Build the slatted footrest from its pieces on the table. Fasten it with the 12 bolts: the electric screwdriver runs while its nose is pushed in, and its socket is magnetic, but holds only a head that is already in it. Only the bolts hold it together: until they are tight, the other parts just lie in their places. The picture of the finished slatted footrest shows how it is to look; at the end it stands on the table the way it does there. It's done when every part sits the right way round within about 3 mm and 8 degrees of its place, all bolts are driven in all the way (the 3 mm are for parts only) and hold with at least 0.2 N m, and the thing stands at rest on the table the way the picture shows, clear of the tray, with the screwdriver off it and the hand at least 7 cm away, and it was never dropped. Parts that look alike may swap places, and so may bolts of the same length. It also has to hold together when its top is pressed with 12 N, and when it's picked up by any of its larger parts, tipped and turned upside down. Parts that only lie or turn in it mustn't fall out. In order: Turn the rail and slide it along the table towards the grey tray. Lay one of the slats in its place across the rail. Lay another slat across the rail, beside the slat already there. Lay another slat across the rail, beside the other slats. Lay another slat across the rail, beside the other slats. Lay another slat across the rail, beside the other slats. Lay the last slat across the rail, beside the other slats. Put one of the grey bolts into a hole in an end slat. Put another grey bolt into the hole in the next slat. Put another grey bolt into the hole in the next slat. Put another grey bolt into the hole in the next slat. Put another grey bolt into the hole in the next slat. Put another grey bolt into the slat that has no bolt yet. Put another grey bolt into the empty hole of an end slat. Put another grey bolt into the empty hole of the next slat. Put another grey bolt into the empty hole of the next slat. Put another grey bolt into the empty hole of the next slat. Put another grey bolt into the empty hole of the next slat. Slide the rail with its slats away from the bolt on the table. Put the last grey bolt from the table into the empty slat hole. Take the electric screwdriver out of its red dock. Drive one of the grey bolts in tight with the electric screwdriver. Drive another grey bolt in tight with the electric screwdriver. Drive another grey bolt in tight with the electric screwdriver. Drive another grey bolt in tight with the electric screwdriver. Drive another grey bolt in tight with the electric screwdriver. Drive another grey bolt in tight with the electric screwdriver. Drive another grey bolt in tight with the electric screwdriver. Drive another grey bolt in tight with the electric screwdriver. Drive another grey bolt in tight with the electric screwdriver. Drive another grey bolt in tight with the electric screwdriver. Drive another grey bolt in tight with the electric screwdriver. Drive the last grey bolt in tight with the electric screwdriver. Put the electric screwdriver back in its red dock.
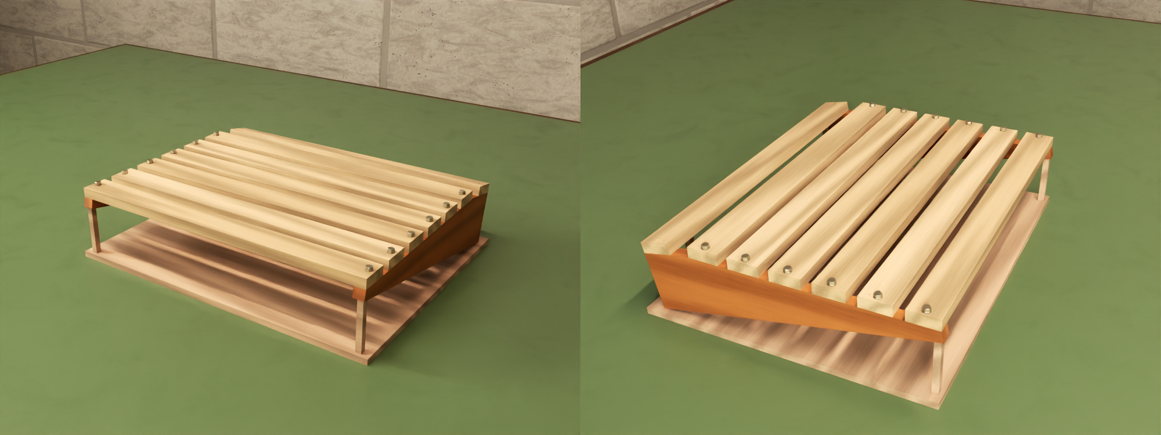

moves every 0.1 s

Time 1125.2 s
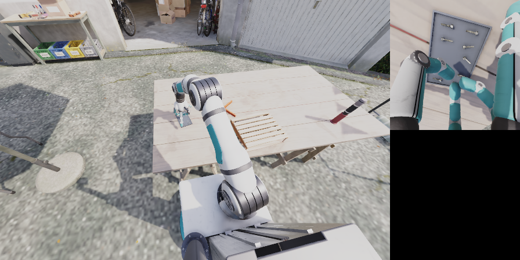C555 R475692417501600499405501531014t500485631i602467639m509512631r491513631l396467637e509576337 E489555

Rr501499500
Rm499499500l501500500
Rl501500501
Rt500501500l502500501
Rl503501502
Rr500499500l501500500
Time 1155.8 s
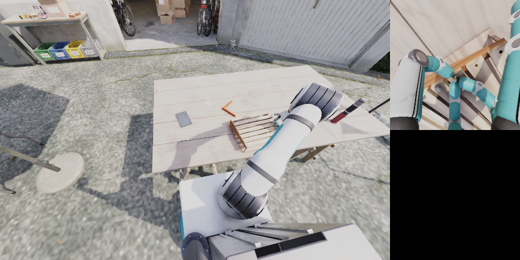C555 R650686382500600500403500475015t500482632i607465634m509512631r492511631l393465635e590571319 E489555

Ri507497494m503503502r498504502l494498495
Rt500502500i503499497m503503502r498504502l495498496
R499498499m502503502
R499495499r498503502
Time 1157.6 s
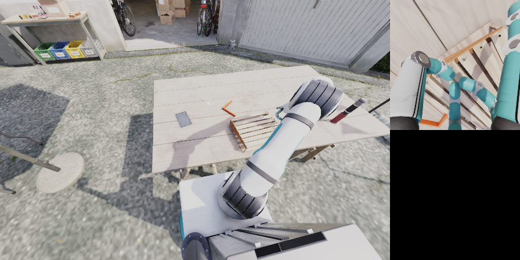C555 R650674387500600500403500475012t500486630i602467638m508512631r492511631l396466637e587568319 E489555

hold
hold
Ri498501501
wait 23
Rt500501500
R495498500t500503499i498501501m499498499r502498499l501501501
R489496501t500498502i508497495m501501501r499501501l496499496
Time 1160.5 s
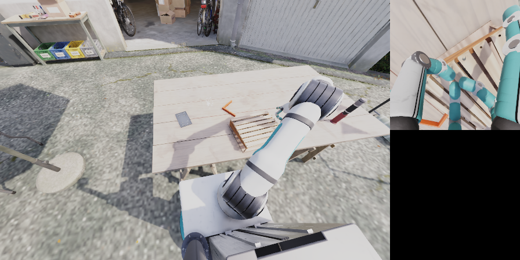C555 R649674387500600500403500475011t500488630i597469641m508511631r492511631l396466637e587568319 E489555

R479493503i513496491r499501502l495498495
R469492504i512496491
R460493506500499500500t500499501i509497492l495498495
R453495508m500500501
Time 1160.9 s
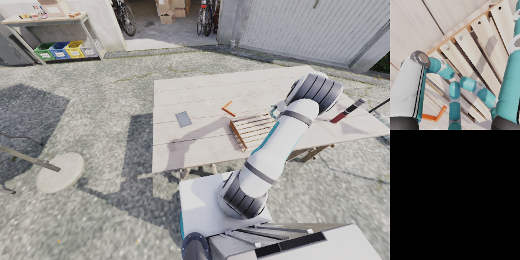C555 R637672390500600500403500474014t500485632i609465632m509512632r491512633l395466636e581562319 E489555

R449496508500499500500
R448496508500499500500
R447497507
R447500507500499501500
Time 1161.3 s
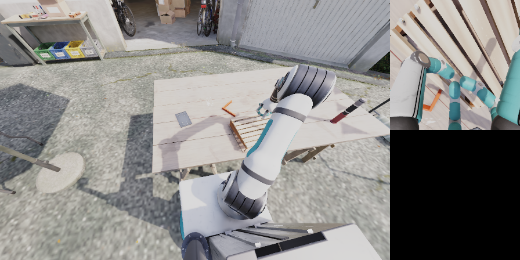C555 R616670394501600500404500473014t500485632i612464629m509512633r491512633l395466636e570555319 E489555

R447500507500498501500
R448498507
R447498507500499500500
R448499507500499500500
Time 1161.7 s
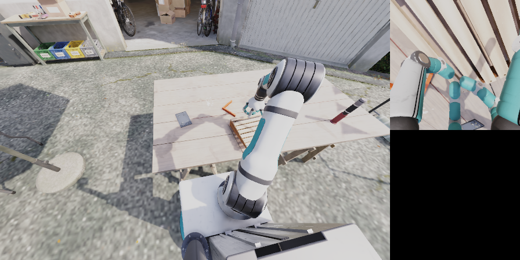C555 R593670397501600500404500471014t500485632i612464629m509512633r491512633l395466636e561551319 E489555

R448499507500498501500
R449498507
R449499507
R450500508500499500500
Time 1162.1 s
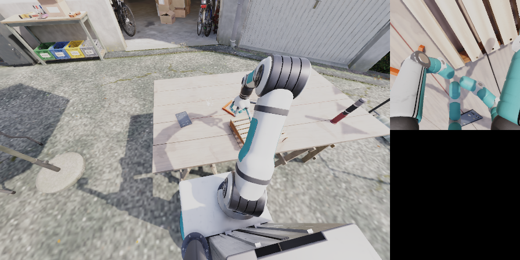C555 R572670401500600500405500469014t500485632i612464629m509512633r491512633l395466636e552550320 E489555

R450500508500498500500
R450500508
R449499508500499501500
R449498508500499501500
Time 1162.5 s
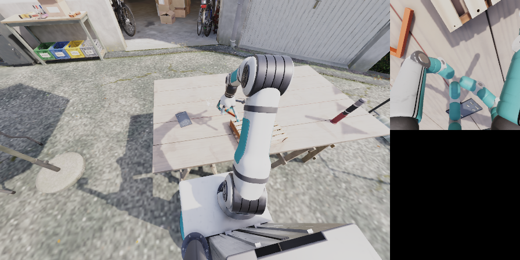C555 R550671405501600499405500467014t500485632i612464629m509512633r491512633l395466636e543550322 E489555

R448498508
R447498507500499501500
R447499507501498501500
R449501507
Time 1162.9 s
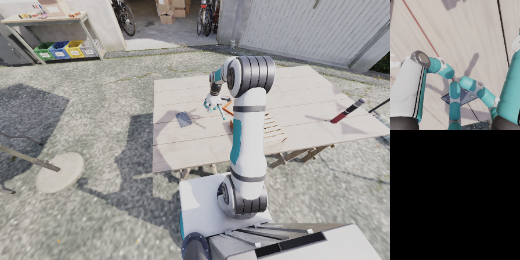C555 R528670409500600500406500466014t500485632i612464629m509512633r491512633l395466636e534552324 E489555

R450504507500499500500
R451507508500499500500
R453512508500498501500
R455517507
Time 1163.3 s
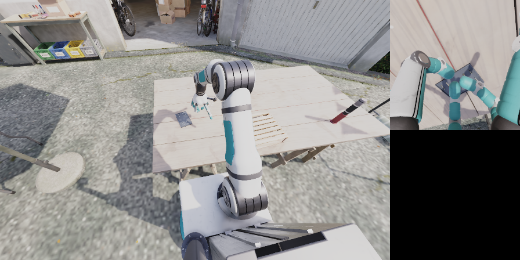C555 R509673412501600500407501464014t500485632i612464629m509512633r491512633l395466636e525557328 E489555

R458523505
R461528504501499500500
R467529504
R473526503
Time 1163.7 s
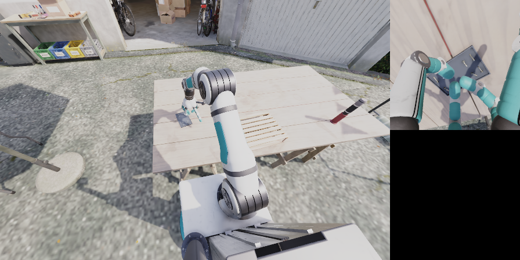C555 R490685415501600500407501463014t500485632i612464629m509512633r491512633l395465636e516567334 E489555

R481519502500500501500
R488512501
R495506500
hold
